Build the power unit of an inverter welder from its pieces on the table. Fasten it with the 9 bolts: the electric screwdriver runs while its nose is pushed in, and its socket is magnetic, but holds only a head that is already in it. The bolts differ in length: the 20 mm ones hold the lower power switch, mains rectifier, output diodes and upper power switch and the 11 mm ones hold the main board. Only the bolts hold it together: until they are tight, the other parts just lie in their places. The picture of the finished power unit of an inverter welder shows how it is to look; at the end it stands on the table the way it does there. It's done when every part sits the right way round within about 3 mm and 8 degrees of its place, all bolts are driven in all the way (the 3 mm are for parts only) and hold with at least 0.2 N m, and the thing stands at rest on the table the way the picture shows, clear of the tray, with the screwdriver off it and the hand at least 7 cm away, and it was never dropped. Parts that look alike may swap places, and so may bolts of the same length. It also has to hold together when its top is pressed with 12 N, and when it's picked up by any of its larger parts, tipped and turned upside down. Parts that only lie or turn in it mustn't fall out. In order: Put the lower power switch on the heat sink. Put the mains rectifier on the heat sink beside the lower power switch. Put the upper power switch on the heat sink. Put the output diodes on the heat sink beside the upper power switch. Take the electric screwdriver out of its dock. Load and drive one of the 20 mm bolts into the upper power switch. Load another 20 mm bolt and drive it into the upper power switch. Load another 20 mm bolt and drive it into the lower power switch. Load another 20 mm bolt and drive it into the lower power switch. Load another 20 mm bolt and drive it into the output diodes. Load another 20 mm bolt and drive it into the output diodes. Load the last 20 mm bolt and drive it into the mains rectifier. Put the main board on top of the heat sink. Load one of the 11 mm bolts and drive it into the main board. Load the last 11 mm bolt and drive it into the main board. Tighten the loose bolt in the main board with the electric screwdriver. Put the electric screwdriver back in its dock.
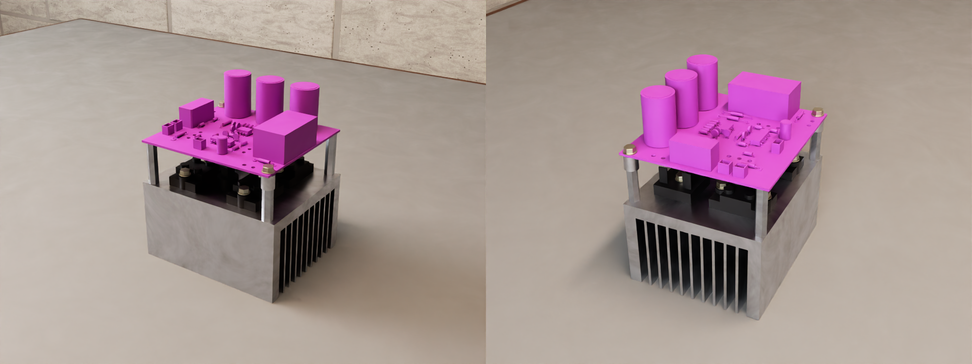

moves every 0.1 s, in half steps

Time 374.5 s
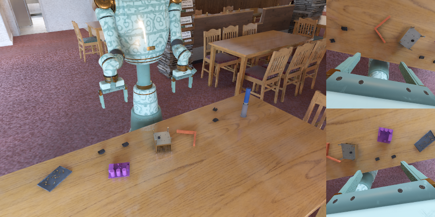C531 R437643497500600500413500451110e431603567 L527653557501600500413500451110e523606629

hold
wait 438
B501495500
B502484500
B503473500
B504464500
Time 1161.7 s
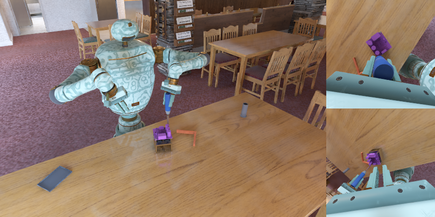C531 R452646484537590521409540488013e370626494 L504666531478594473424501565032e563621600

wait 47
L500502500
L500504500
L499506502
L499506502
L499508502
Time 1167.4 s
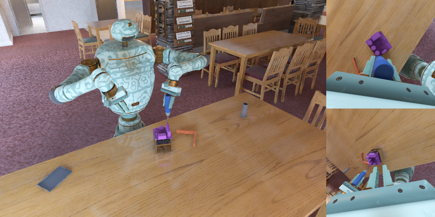C531 R452646484537590521409540488013e370626494 L504669531478594473424501565032e563622600

L502512501
L502514501
hold
hold
hold
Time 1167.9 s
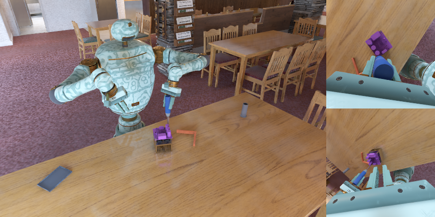C531 R452646484537590521409540488013e370626494 L504670531478594473424501564032e563623600

hold
hold
hold
hold
hold
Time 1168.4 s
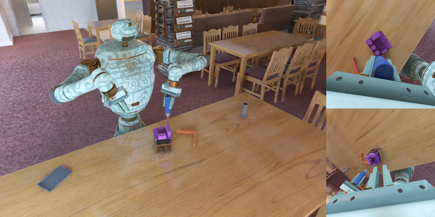C531 R452646484537590521409540488013e370626494 L504670531478594473424501564032e563623600

hold
hold
hold
hold
hold
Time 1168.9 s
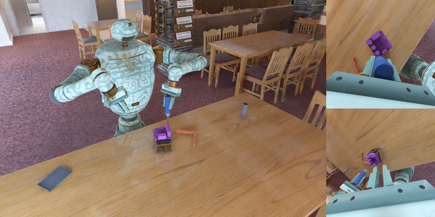C531 R452646484537590521409540488013e370626494 L504670531478594473423501564032e563623600

hold
hold
hold
hold
L500508500
L500510500
hold
hold
hold
L500510500
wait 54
L500506500
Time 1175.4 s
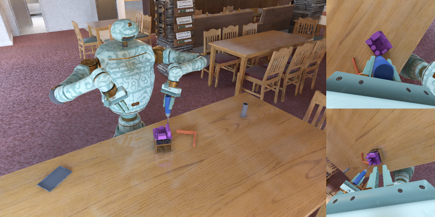C531 R452645484537590521409540488013e370626494 L504670531478594473424501564032e563623600

L499500502
L499488502
L499474502
L499460502
L499446502
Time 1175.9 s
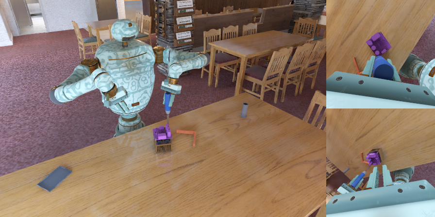C531 R452646484537590521409540488013e370626494 L504664531478594473424501564032e563620600

L499442502
L498436499
L498432499
L500430500
L500440500
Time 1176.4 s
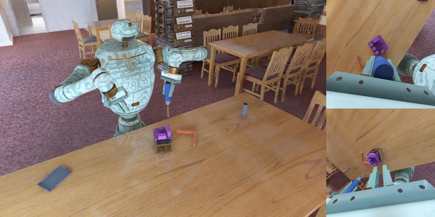C531 R452646484537590521409540488013e370626494 L504647531478594473424501565032e562610600

L499454502
L497474501
L500488500
L500496500
hold
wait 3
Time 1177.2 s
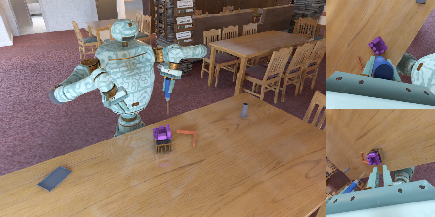C531 R452646484537590521409540488013e370626494 L503643531478594473424501565032e561607600

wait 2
B500501500
B500510500
B500523500
B500531500
B500530500
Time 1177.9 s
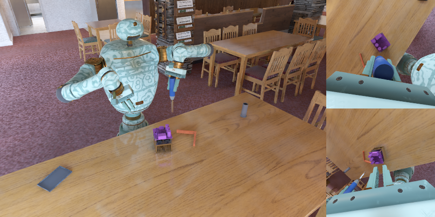C531 R461645489537591521409540488013e376626498 L512643536478594473424501564032e568607603

B500519500
hold
hold
hold
hold
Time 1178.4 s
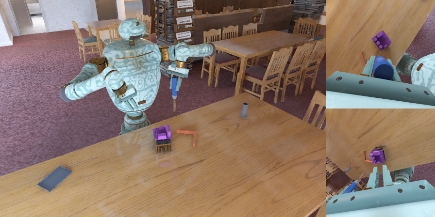C531 R463646490537590521409540488013e381626501 L514643537478594473424501565032e572607606

hold
hold
hold
hold
hold
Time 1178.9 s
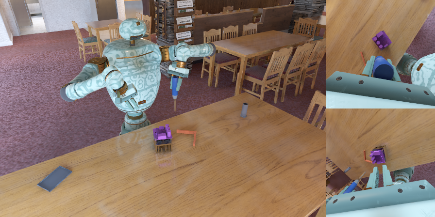C531 R463646490537590521409540488013e381626501 L514643537478594473424501565032e572607606

hold
hold
hold
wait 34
L502498504
L512498507500496500500
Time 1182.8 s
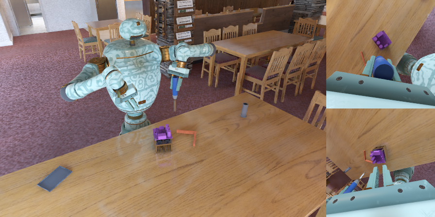C531 R463646490537590521409540488013e381626501 L515643537478594473424501565032e572607606

L527500513503490499500
L549504523503482499500
L566506533505474499500
L581508540505468499500
L591508543505466499500
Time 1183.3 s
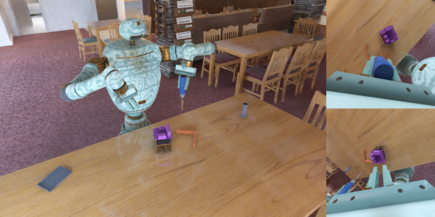C531 R463646490537590521409540488013e381626501 L528645544484595473413499549032e577607618

L594508545505466499500
L594510545508464498500
L596510546508464498500
L594508545506464497500
L595508548505464499500
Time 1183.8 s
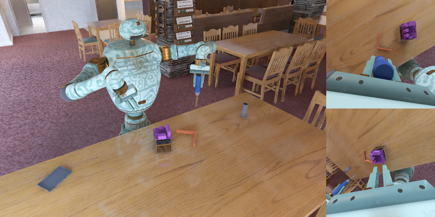C531 R463646490537590521409540488013e381626500 L553648555493596474402498520032e580610636

L595508548504464498500
L596508546502464497500
L595508543502464497500
L593506542502464497500
L592508544501464498500
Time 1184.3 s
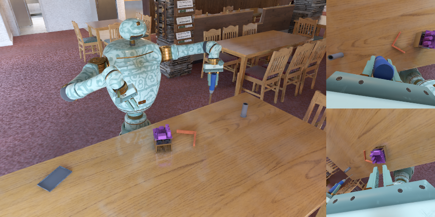C531 R463646490537590521409540488013e381626501 L578651567503597476401500488032e579614650

L592508544499464497500
L594510545500464496500
L595508543500464496500
L595508543499466497500
L593508542498466496500
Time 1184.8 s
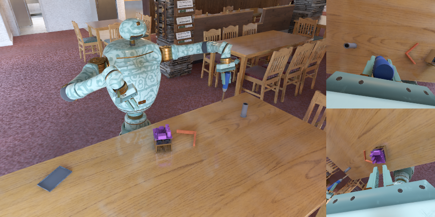C531 R463646490537590521409540488013e381626501 L603654578512597478410502457032e577617658

L595510543496464495500
L593508542494464494500
L592508544494464494500
L595506543494464494500
L595506543496466495500
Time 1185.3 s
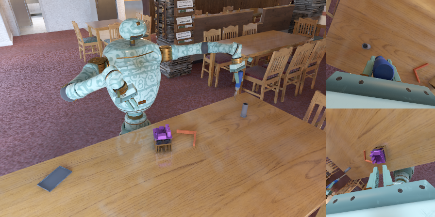C531 R463646490537590521409540488013e381626501 L628657590522595480428502430032e577619661

L592506541496466495500
L584510539494468494500e504494486
L565514531496474495500
L547516522498482496500
L526516510498490496500
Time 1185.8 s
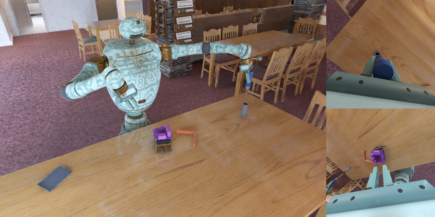C531 R463646490537590521409540488013e381626501 L647661600529594483448501415032e578618657

L511512502499496497500
L501504498
L498498499
hold
hold
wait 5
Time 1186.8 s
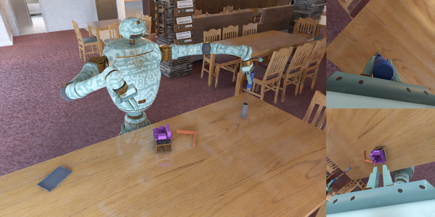C531 R463646490537590521409540488013e381626501 L649663600531594483449501414032e578619656

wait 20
L500500500
L498508499
L497520501
L497532501
L497544501
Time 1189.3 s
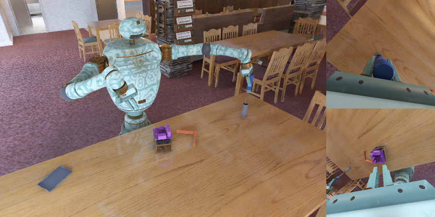C531 R463646490537590521409540488013e381626501 L649669599531594483450501414032e578620657

L498554499
L497558501
L497558501
L497554501
L499546502
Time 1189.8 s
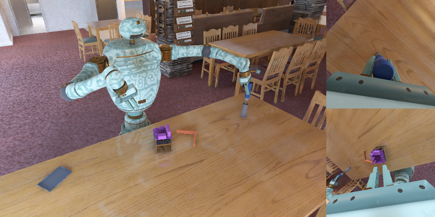C531 R463646490537590521409540488013e381626501 L649684599531594483449501414032e578623656

L498534503
L498524503
L499518502
L499514502
L497510501
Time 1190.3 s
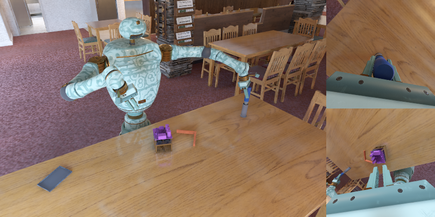C531 R463646490537590521409540488013e381626501 L649691600531594483449501414032e578625655

L497506501
hold
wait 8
L500498500
hold
L497500501
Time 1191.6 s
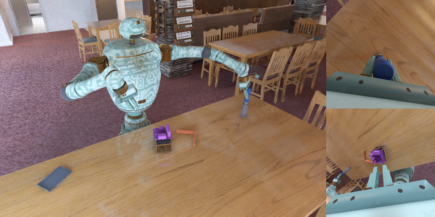C531 R463646490537590521409540488013e381626501 L649692599531594483449501414032e578625655

L497502501
L499502502
L500502500500500500530
hold
hold
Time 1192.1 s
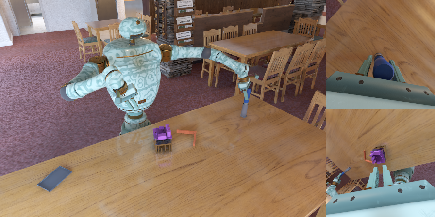C531 R463646490537590521409540488013e381626501 L649693599531594483449501414061e578626654

hold
hold
L498494503
L495486504
L490470506
L484456507
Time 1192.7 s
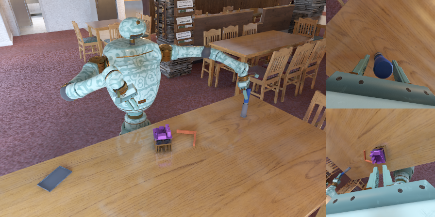C531 R463646490537590521409540488013e381626501 L648690600531594483449501414062e578625656

L482444511
L480436511
L480432511
L480432511
L483436509
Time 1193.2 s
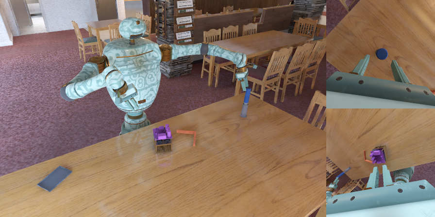C531 R463646490537590521409540488013e381626501 L643674603531594483449501414062e576621664

L489440507
L494452506
L496468502
L497482501
hold
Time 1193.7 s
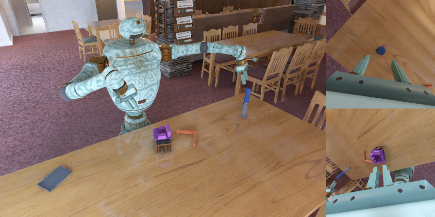C531 R463646490537590521409540488013e381626501 L641663604531594483450501414062e575620665

L500498500
hold
hold
hold
hold
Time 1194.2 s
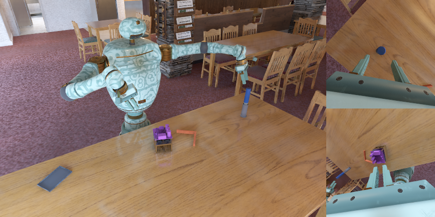C531 R463646490537590521409540488013e381626501 L641663604531594483449501414062e575620665

hold
hold
hold
hold
hold
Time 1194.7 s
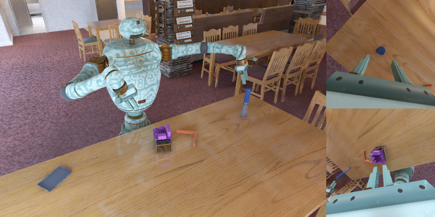C531 R463646490537590521409540488013e381626501 L641663604531594483449501414062e575620665

done
